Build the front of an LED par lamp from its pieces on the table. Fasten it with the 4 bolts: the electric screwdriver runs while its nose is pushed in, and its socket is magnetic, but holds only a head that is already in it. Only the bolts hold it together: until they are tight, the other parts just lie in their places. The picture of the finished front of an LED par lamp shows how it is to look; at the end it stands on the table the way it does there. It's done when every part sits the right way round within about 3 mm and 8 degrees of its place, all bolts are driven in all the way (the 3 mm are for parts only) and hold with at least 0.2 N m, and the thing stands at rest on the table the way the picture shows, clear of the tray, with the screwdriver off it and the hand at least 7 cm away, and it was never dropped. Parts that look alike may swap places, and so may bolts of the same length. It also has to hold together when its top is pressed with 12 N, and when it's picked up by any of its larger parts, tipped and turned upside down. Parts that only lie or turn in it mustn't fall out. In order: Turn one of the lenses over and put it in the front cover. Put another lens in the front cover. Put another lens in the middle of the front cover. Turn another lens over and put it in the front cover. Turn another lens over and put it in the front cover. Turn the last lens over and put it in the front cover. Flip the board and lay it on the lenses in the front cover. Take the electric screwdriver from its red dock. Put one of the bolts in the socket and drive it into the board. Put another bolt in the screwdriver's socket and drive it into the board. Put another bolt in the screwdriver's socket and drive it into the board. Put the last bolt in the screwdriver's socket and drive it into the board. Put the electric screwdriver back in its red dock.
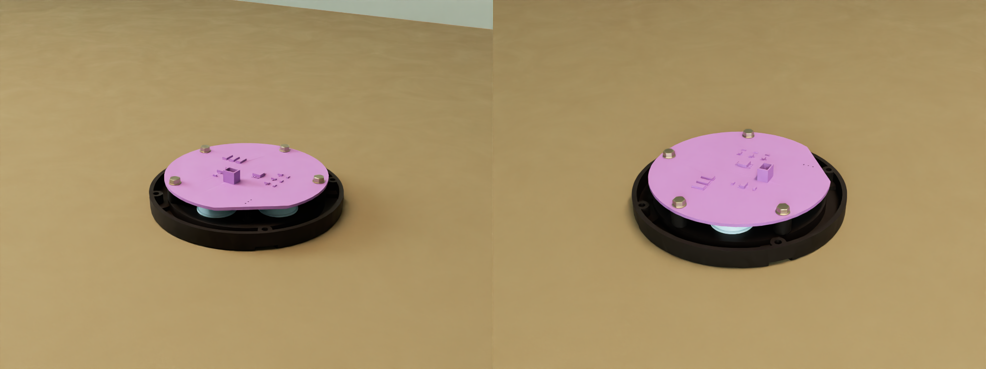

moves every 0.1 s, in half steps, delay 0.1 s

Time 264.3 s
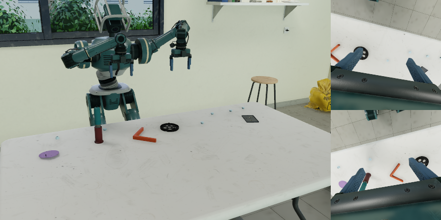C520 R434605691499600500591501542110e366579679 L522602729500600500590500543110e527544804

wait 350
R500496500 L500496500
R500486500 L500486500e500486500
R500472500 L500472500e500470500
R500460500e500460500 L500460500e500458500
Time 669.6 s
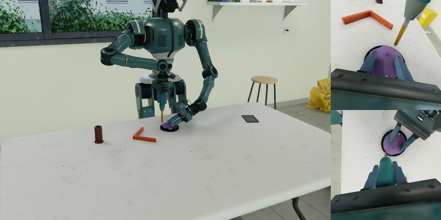C520 R494639674499600500586501449033e420572674 L505671671416548477473500596047e571612749

R500498500500468500500
R503498499500468500500
R503498499500480500500
hold
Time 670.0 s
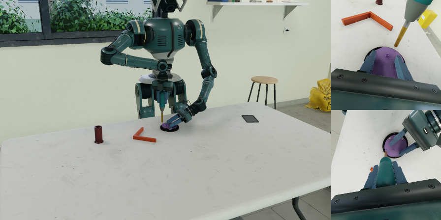C520 R494639674500600500596500472033e420572674 L505671671415547477473500596047e570612748

hold
R500498500500500500500
Re496514505
hold
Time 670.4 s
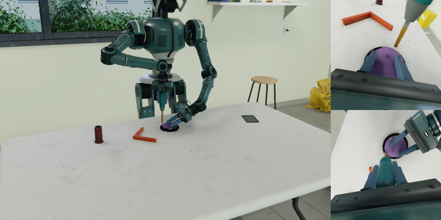C520 R494639674500600500597500474033e420571674 L505671671415547477473500596047e570613748

hold
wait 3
R500500500
R501504503
R504506506
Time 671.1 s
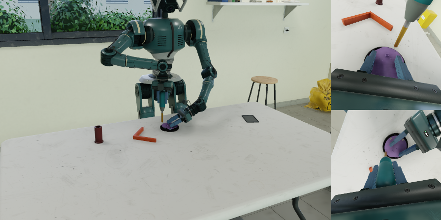C520 R494639674500600500597500474033e420573675 L505671671415547476473500596047e571613748

R504504506
R504502506
R501502503
R500504500
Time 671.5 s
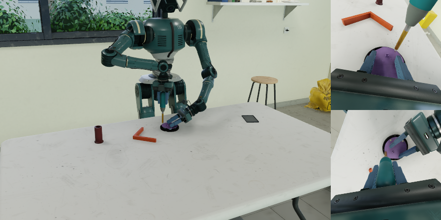C520 R495640675500600500597500474033e421574675 L505671671415547476473500596047e571613748

R499504497
R501504498
R500506500
R500504500
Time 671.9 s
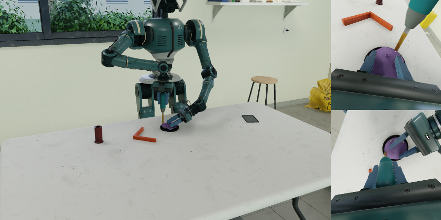C520 R495641675500600500597500474033e421575675 L505671671415547476473500596047e571613748

hold
hold
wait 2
Re498514506
hold
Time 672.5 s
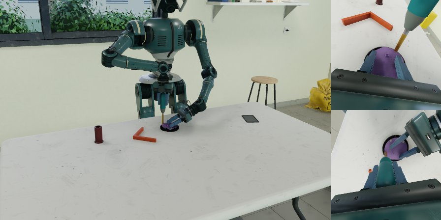C520 R495642675500600500597500474033e421575675 L505671671415547476473500596047e571613748

R500502500
R500502500
R500504500
R501506498
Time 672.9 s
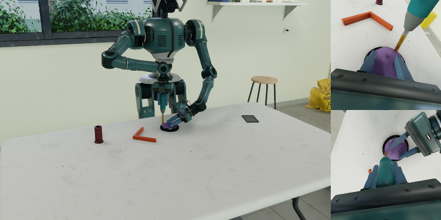C520 R495643675500600500597500474033e421577676 L505671671415547476473500596047e571613748

R501510498
R500512500
R500512500
hold
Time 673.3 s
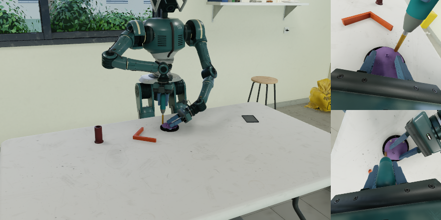C520 R495643675499600500597501474033e421577676 L505671671415547476473500596047e571613749

hold
hold
hold
hold
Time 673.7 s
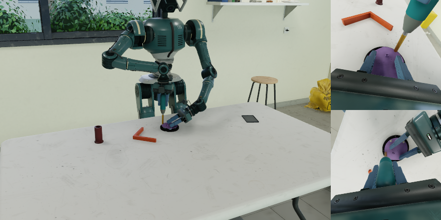C520 R495643675499600500597501474033e421577676 L505671671415547476473500596047e571613749

hold
hold
hold
R498510499
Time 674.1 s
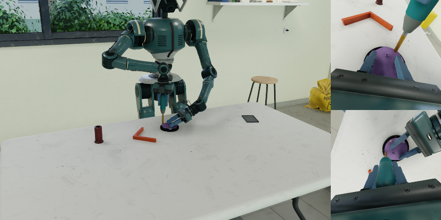C520 R495643675499600500597501474033e421577676 L505671671415547476473500596047e571613748

hold
hold
hold
hold
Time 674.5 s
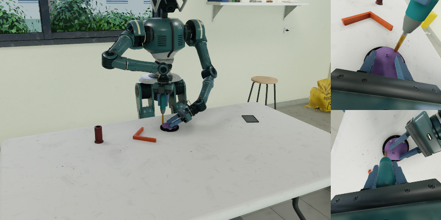C520 R495644675499600500597500474033e421578676 L505671671415547476473500596047e571613748

hold
hold
R501510498
hold
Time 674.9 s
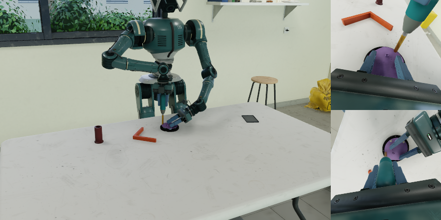C520 R495644675499600500597500474033e421578676 L505671671415547476473500596047e571613748

hold
hold
hold
hold
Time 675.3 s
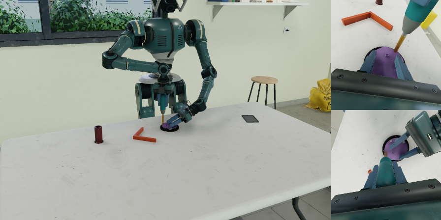C520 R495644675499600500597501474033e421578676 L505671671415547476473500596047e571613748

hold
hold
hold
R498510499
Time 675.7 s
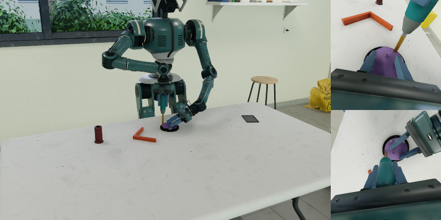C520 R495644675499600500597501474033e421578676 L505671671415547476473500596047e571613748

hold
hold
hold
hold
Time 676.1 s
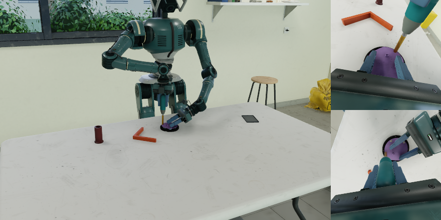C520 R495644675499600500597501475033e421578676 L505671671415547476473500596047e571613749

hold
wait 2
R500510500
hold
hold
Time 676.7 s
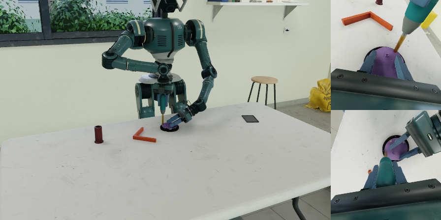C520 R495644675499600500597501474033e421578676 L505671671415547476473500596047e571613748

hold
hold
hold
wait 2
Re495534515
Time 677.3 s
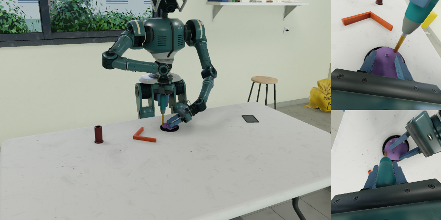C520 R495644675499600500597501474033e421578676 L505671671415547476473500596047e571613748

hold
hold
hold
hold
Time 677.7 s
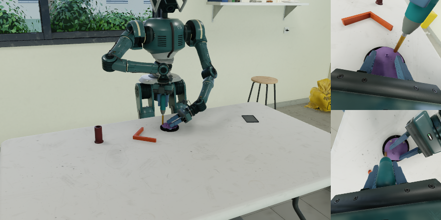C520 R495644675499600500597501474033e421582677 L505671671415547476473500596047e571613749

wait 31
R498508499
R498504499
R498498499
R500492500
R498482499
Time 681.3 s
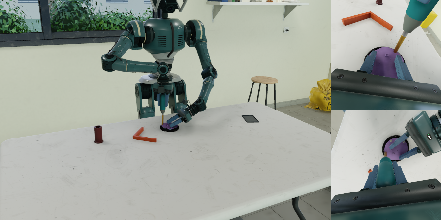C520 R495643675500600500597500474033e421581677 L505671671415547476473500596047e571613749

R495470496 L503512503
R481464487 L503506505
R466468476 L503498505
R445474463 L507486504
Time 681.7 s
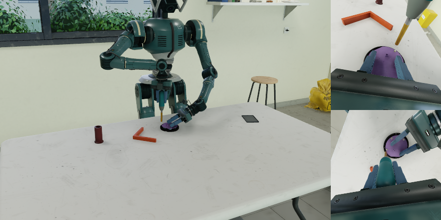C520 R492638673500600500597500474033e418579677 L505671672415548477473500596047e571613749

R427478453 L513472504
R416480447 L525466508
R412480446 L535462514
R412478446 L548460526
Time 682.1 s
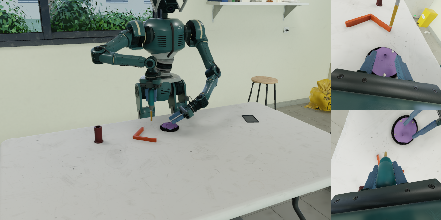C520 R476633663500600500597500474033e406572682 L509665673416549477473500596047e577612751

R414480449 L557458540500500500522
R416480447 L562458550
R416480447 L564458555
R418480448 L565462557
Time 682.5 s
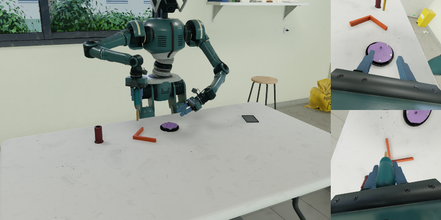C520 R457629652500600500597500474033e394565689 L521656682416549476473500596060e592609760

R416480449 L569466560
R416480447 L568468562
R415480445 L568468562
R417480445 L563474558
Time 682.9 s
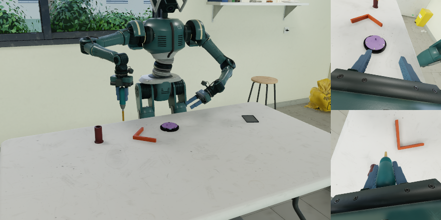C520 R439625640500600500597500474033e388561694 L536648695416549476473500596069e605604774

R416482449 L555480550
R414482449 L538486538
R417484452 L522490522
R430492458 L511496510
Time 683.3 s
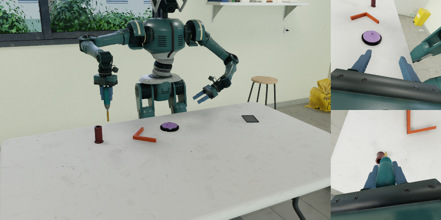C520 R420621629500600501597500474033e386559696 L547644704416549476473500596069e613598786

R447500468
R471504480
R489504490
R497504497
